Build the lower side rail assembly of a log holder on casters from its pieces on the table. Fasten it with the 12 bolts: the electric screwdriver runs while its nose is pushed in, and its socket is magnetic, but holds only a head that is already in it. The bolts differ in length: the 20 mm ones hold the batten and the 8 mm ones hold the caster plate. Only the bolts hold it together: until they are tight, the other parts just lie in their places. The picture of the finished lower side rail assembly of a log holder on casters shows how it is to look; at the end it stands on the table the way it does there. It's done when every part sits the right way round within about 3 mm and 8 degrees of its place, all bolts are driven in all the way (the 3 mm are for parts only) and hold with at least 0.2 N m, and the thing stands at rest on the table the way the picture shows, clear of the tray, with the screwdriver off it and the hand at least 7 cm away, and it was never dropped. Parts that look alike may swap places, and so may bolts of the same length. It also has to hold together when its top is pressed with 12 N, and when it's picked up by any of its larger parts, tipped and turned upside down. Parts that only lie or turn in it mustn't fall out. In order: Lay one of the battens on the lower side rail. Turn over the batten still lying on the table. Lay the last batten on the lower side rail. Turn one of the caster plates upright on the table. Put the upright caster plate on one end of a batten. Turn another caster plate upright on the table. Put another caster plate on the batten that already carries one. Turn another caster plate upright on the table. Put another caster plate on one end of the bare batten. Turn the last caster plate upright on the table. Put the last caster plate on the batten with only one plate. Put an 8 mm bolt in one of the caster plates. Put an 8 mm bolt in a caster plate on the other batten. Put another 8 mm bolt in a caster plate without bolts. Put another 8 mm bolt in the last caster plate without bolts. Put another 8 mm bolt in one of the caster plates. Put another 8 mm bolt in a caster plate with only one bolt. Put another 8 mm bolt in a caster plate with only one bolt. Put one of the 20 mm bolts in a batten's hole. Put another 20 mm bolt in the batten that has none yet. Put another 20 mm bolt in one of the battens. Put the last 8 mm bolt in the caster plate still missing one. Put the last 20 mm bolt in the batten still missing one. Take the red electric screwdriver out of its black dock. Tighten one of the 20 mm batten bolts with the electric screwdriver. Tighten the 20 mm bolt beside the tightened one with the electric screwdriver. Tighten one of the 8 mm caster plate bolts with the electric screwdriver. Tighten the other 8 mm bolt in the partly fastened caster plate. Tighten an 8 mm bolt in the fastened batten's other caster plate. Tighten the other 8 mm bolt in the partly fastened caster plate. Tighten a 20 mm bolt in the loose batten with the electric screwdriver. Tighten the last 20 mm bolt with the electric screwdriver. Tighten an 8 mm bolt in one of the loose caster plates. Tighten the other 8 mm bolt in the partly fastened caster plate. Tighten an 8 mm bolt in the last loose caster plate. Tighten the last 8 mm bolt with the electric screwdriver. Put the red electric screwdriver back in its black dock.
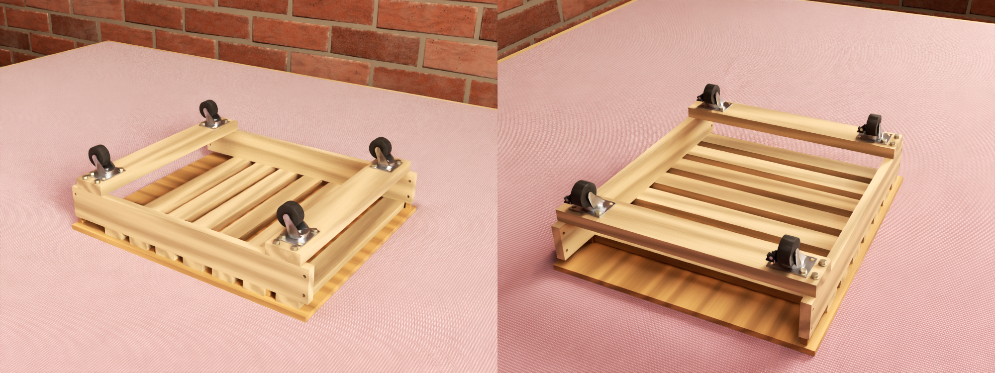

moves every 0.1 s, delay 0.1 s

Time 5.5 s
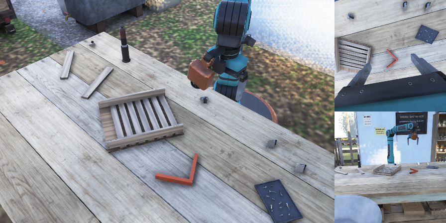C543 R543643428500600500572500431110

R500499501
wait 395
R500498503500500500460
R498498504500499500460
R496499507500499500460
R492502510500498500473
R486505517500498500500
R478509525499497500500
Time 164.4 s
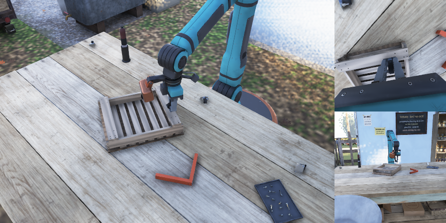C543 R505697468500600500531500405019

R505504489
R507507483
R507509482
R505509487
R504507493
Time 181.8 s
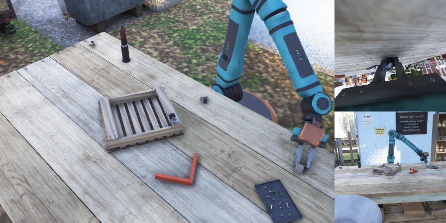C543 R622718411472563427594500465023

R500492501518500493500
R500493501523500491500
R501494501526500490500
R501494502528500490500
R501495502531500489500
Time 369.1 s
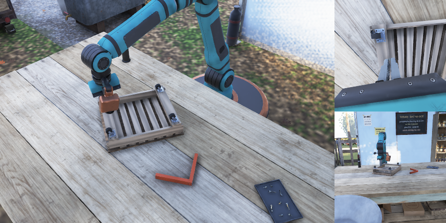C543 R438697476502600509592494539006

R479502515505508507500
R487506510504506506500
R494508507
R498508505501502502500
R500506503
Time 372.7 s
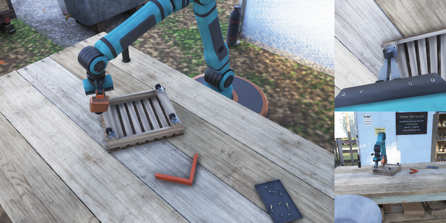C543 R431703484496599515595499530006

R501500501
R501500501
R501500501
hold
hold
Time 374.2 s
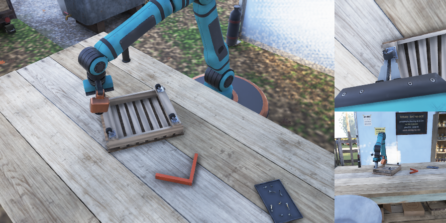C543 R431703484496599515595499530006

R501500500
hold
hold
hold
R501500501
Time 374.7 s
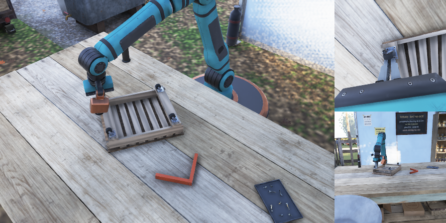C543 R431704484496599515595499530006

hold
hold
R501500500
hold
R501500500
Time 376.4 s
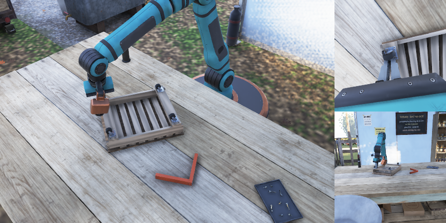C543 R431705483496599515595499530006

hold
R501499500502500501500
R501499501506500502500
R501498500509500503500
R501498500510500503500
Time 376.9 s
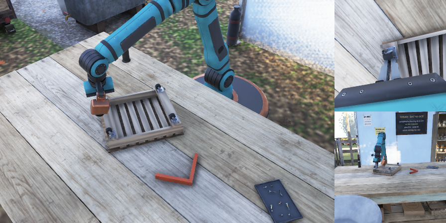C543 R431705484494598519595499530006

R501498500508500503500
hold
hold
R501499501500500500504
hold
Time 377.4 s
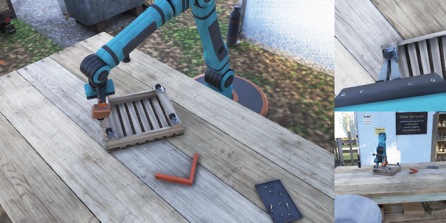C543 R431704483491596528595500530006

hold
R501497500
R501496499
R501493497
R502492496
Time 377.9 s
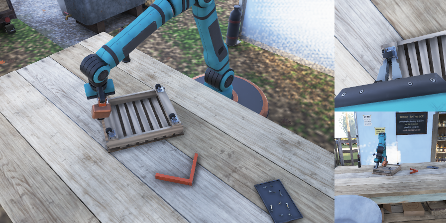C543 R431704483492596528595500530010

R502491496
R502491496
R502493498
R501496499
hold
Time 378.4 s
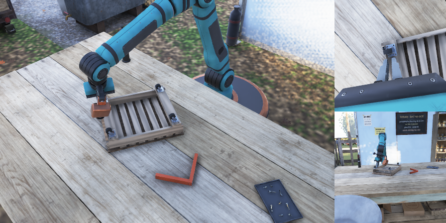C543 R432701481492596528595500530010

hold
hold
hold
hold
hold
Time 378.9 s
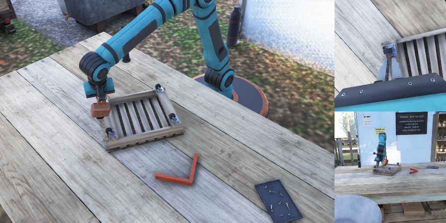C543 R431701481492596528595500530010

hold
hold
hold
hold
hold
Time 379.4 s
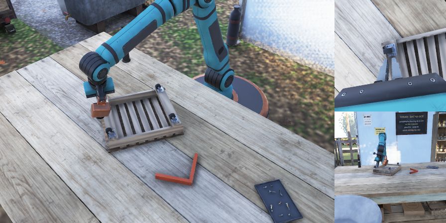C543 R431701481492596528595500530010

hold
hold
hold
hold
hold
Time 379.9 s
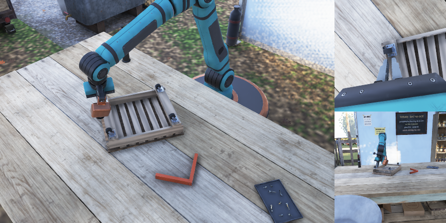C543 R431701481492596528595500530010

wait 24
R501498500
R501495500
R502492500
R505490498499500499500
R512490493498499498500
R524494484496498497500
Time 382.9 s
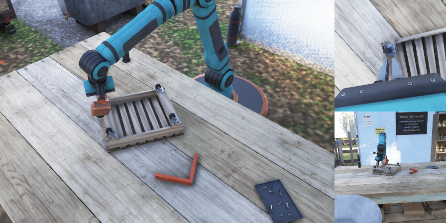C543 R433698480493596527595499531010

R536498476494497496500
R545501470493496495500
R550502468492496494500
R553503466491495494500
R554503465491495494500
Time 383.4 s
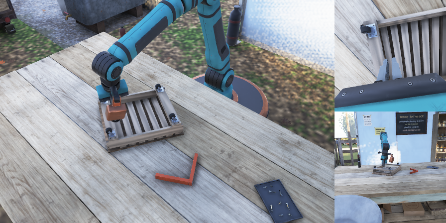C543 R452699467498599516593496537010

R554502465491495493500
R554501465491496493500
R553500464491496493500
R553500464491496493500
R553500464491496493500
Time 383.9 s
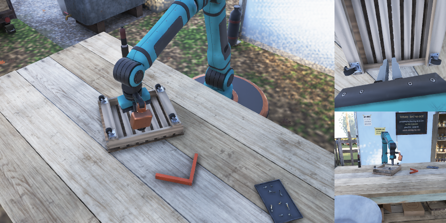C543 R476700450507600503589492544010

R553500465491496493500
R553500465491495494500
R553499465491495494500
R553499465491495493500
R553499465491496493500
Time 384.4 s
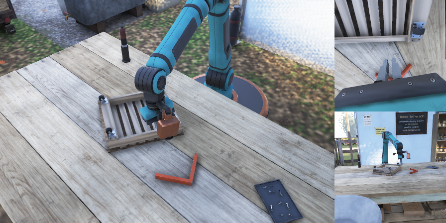C543 R500700433516598491585491552010

R553499465491496493500
R553499465491496493500
R553499466491495493500
R553499466491495493500
R552499466491496493500
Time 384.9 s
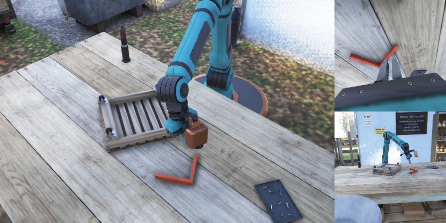C543 R524700417527594480580490559010

R552499466491496493500
R552499465491496493500
R553498465491495493500
R553498464491495494500
R553499464491495494500
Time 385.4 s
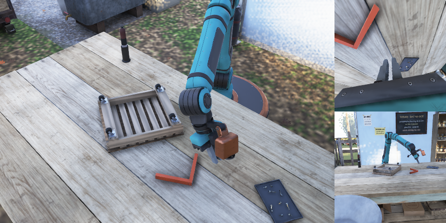C543 R548700400537588470575491566010

R553500464491496493500
R553501464491496493500
R553502464491496493500
R553504465491495493500
R552508466491495493500
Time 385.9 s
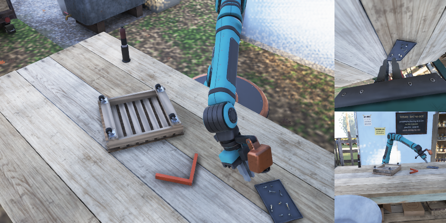C543 R572702383548579462569493572010

R551511466491496493500
R548514467491496493500
R544516471491496494500
R537516476491495494500
R528514481491496494500
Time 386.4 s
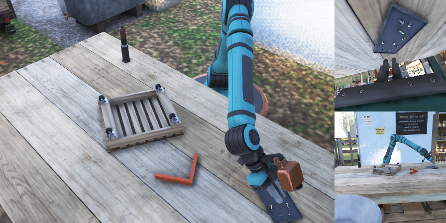C543 R593709368558569456563497578010

R519512487492496494500
R513509491493497494500
R507508496494497496500
R504507498496498497500
R501506500
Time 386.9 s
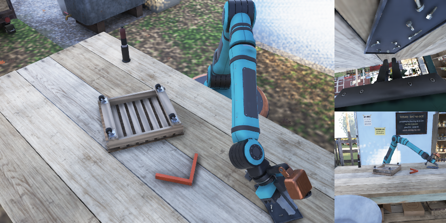C543 R599714364565560453559500581010

R500503501
hold
hold
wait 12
R500499501
R500500501
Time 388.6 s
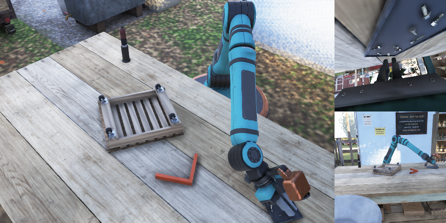C543 R599715364565559453559500581010

R500503501
R500504501
R500504501
R500502501
R500501501
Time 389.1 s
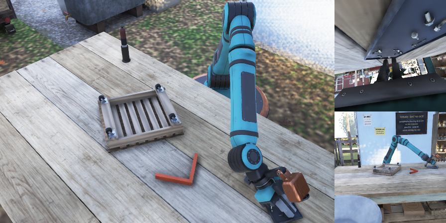C543 R599717364565559453559500581010

R500501501
hold
R500500501
R500500501
hold
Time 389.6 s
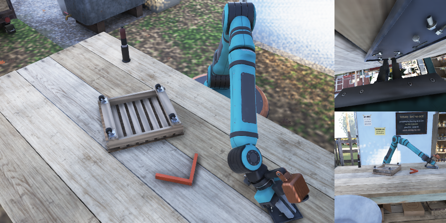C543 R599718364565559453559500581010

hold
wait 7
R500498502500500500497
hold
hold
hold
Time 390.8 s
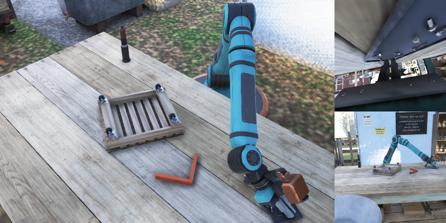C543 R599718364565559453559500581007

R500498501500500500497
hold
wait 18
R500497501
R500494501
R498490503
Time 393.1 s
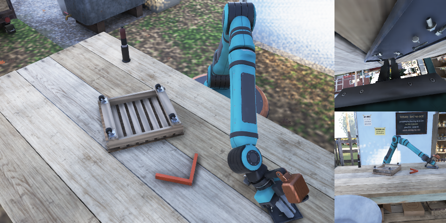C543 R599718364565559453559500581006

R496486505502501501500
R489481511504503503500
R481476519506505505500
R471473529508506507500
R464474536510506508500
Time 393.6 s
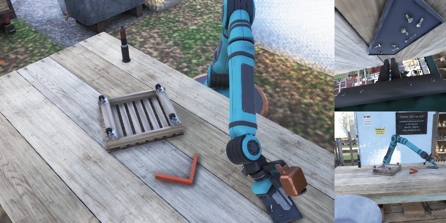C543 R593710370560566454563497578006

R459479540512507509500
R455484542512507509500
R454489543512508509500
R453492544512507509500
R453495545512507509500
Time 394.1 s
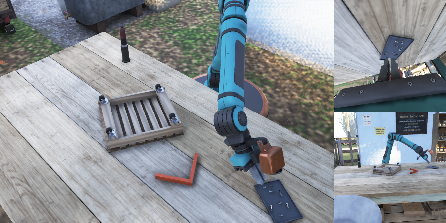C543 R573703389545580462572493569006

R453495544512507509500
R453496544512508509500
R454495544512507509500
R453495544512507509500
R453496544512507509500
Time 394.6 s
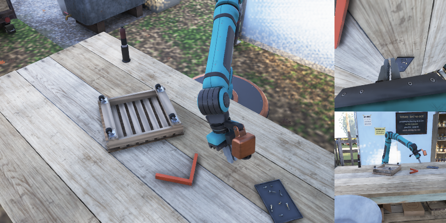C543 R552701409530591473580491559006

R453496544512508509500
R454496544512507509500
R454496545512507509500
R454495545512507509500
R454495544512507509500
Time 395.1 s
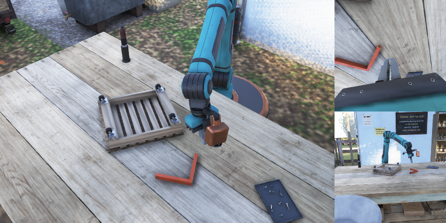C543 R531700429516598488588492548006

R454493544512507509500
R456492542512507509500
R459491539512508509500
R466494532512507509500
R474497526511506508500
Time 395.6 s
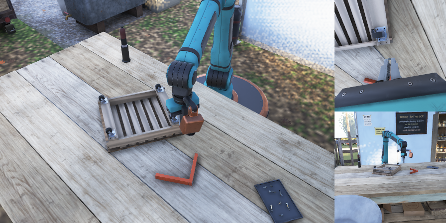C543 R512697447502600505593496536006

R483502518509505507500
R490507513507504505500
R495509508
R498508506
R499506504501500501500
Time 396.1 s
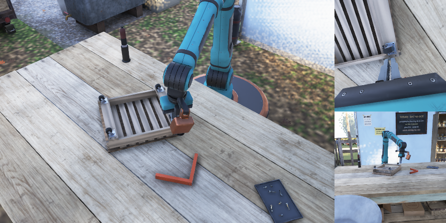C543 R507700452496599514595499530006

R499504503
hold
R500500501
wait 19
R499500503
R499501505
